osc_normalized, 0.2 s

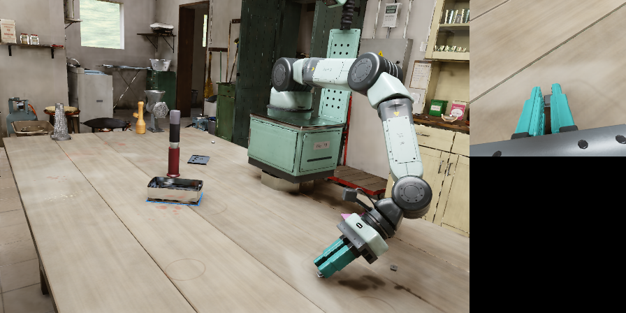R 342 462 26, 65 -33 -68, -45 -89 0, 14. Camera 884 850 420, -58 -77 -27, -81 58 8

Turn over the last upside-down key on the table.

[0.024, -0.019, 0.011, 0.163, 0.337, -0.001, 0.78]
